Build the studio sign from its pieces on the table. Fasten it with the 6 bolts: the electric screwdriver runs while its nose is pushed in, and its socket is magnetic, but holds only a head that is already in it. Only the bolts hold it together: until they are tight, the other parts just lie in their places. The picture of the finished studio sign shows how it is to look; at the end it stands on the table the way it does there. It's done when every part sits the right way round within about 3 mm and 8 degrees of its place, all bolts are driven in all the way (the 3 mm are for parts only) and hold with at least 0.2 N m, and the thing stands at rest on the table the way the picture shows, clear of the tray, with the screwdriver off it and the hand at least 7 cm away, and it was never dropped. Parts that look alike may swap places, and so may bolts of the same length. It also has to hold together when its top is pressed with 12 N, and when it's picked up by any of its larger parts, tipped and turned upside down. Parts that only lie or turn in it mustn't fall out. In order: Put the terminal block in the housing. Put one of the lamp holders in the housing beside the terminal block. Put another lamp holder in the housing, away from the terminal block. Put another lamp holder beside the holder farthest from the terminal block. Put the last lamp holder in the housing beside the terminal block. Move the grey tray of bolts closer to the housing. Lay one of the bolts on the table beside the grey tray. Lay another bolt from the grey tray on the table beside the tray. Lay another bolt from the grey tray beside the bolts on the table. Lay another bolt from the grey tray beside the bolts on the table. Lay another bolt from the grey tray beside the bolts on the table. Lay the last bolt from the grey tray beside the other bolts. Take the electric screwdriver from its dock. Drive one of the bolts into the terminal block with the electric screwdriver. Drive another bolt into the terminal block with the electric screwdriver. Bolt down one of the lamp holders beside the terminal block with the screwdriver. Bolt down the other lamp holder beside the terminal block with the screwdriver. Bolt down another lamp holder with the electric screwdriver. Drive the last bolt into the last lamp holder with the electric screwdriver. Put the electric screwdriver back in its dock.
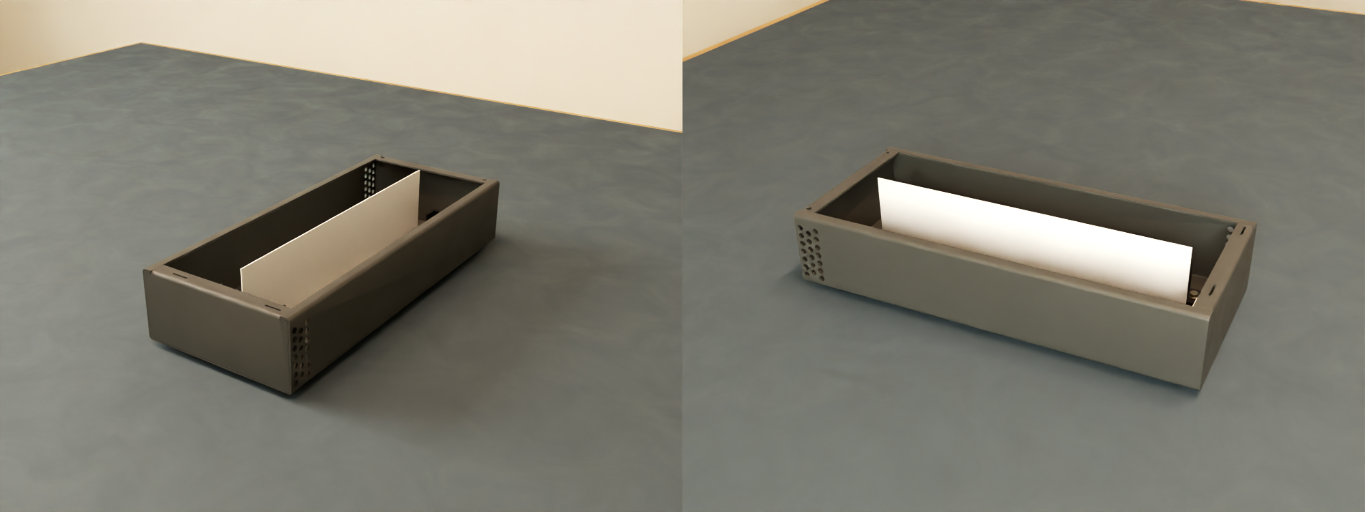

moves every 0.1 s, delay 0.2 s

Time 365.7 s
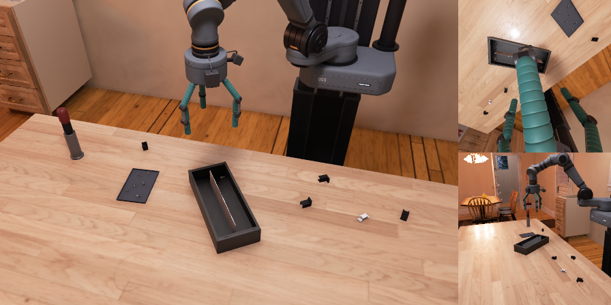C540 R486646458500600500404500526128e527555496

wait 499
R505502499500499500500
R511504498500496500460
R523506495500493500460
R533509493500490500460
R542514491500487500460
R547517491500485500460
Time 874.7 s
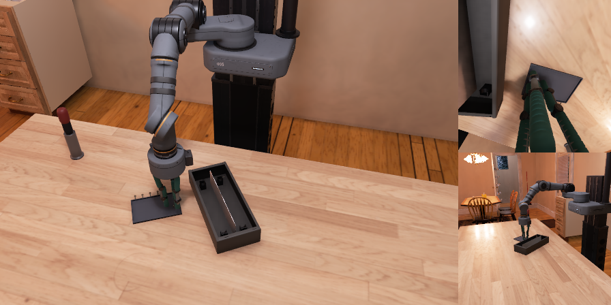C540 R456715450500600500474500403016e460603494

hold
R500501500
hold
R500501500500500500488
hold
R500500500
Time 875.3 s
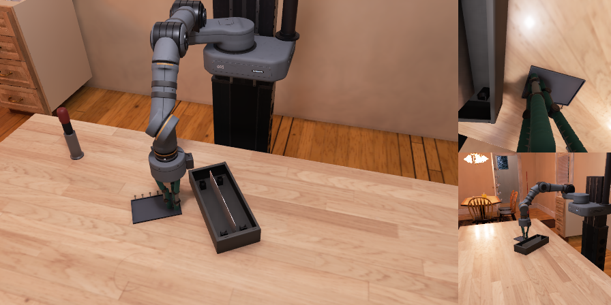C540 R456717449500600500474500404012e460604494

hold
hold
hold
hold
hold
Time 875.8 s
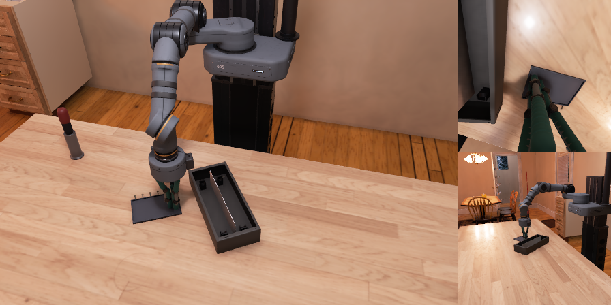C540 R456717449500600500474500404005e460604494

hold
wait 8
R500497501
R500494502500502500500
R500491504500509500500
R499490508500517500500
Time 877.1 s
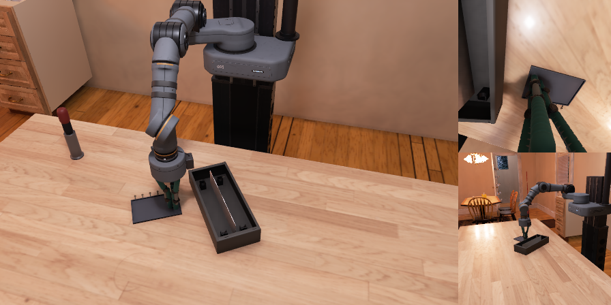C540 R456716450500600500473500404005e460603494

R498491512500527500500
R497492515500535500500
R497495517501541500500
R497498517501543499500e497497514
R497500517500544499500
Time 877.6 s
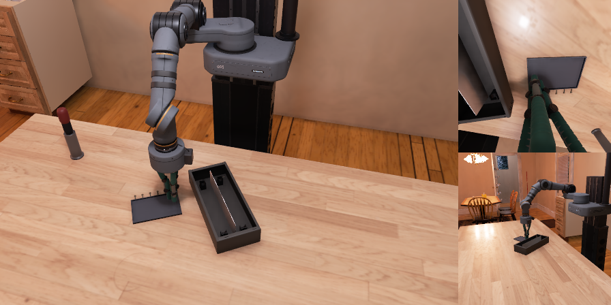C540 R455712455499600499433499425005e459598500

R496500518500544500500
R496500518501543500500
R497504517501540500500e498501513
R498507514500532500500
R499509512500523500500
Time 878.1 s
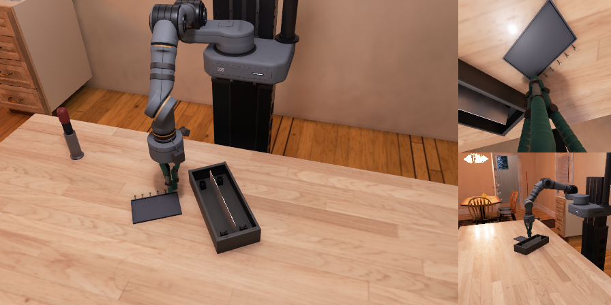C540 R454712464500600500401500489005e458597506

R500509506500513500500
R500511503500505500500
R499509501500502500500
R499506501
hold
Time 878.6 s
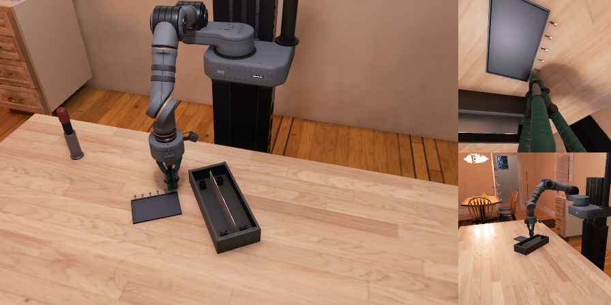C540 R453717469500600500403499526005e458600509

hold
hold
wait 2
R500500500500500500514
R500500500500500500505
hold
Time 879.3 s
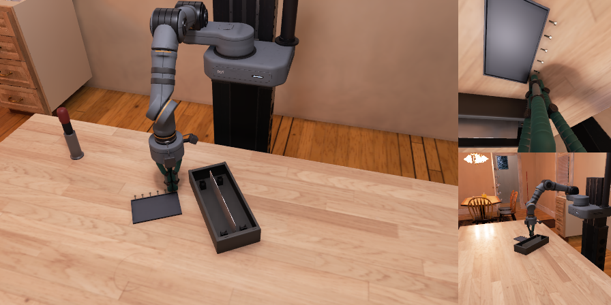C540 R453718469500600500404500527005e458601509

hold
hold
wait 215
R500498500
R500496499
R498490501500500500540
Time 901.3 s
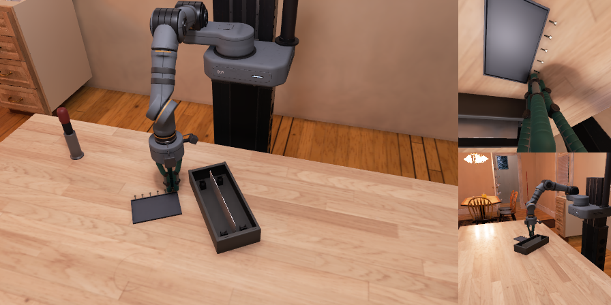C540 R453718469500600500404500527011e458600509

R494482503500500500540
R486473507500500500540
R477466512500500500540
R468463516501500500536
R461463517
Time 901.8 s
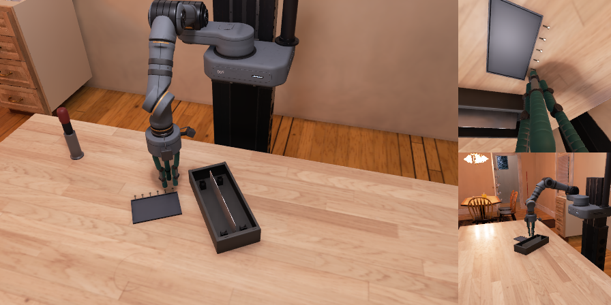C540 R449708471499600500404500527032e455591514

R458465517
R457467520
R456468521e480485525
R454469521500500500500
R453472522
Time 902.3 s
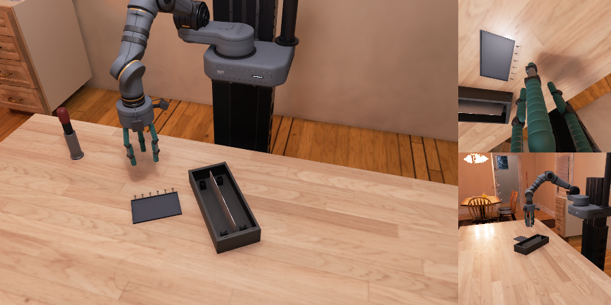C540 R427689481500600500404500527063e444580527

R452475523
R452474523
R452473524e480497516
R451475524
R450480524
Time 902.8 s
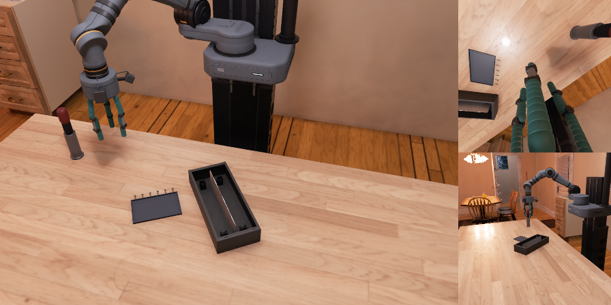C540 R404675492500600500404500527063e434575535

R447484524
R446490524
R450492521
R457493518
R467494514
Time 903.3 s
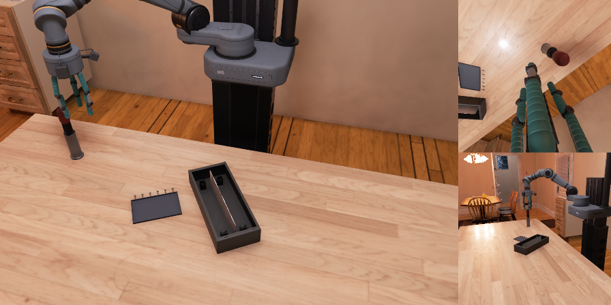C540 R377665505500600500404500527063e421577541

R477497510
R487500506
hold
R499500500
hold
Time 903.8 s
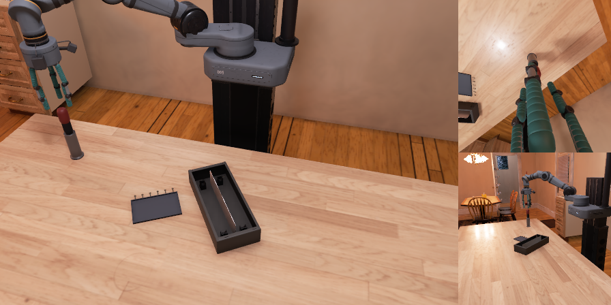C540 R361663512500600500404500527063e412583541

hold
hold
hold
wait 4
R500502500
R500505500500500500484
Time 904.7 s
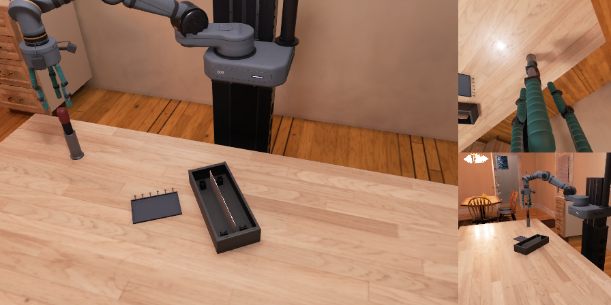C540 R361663512500600500404500527063e412583541

R500511500
R500516500
R500521501e497511503
R500525502
R500528501
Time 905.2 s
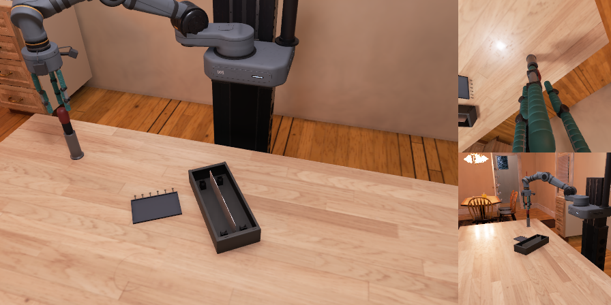C540 R361669512500600501404500527047e411586542

R500529500
R501527499
R500523499
R500518500
R500513499
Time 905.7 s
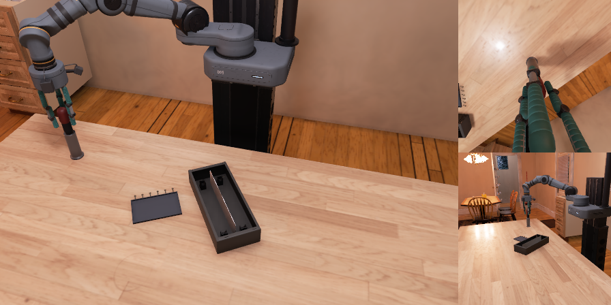C540 R361684512500600501404500527047e409592541

R501508499
R501505500
hold
hold
hold
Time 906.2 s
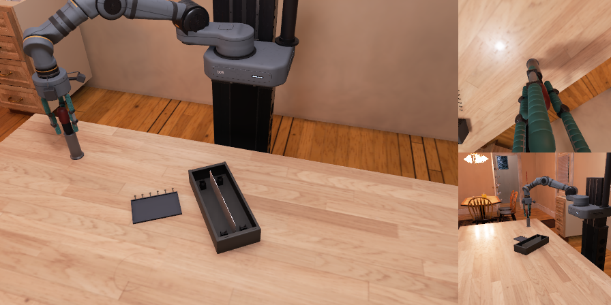C540 R362688512500600500404500527047e409594541

R500500499500500500460
R500500500500500500460
R499500500500500500460
R499500500500500500462
hold
hold
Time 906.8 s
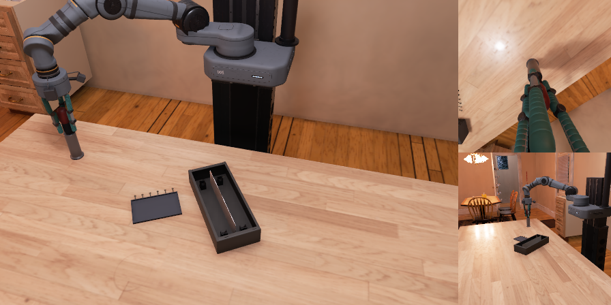C540 R361688512500600500404500527032e409594541

hold
hold
hold
hold
hold
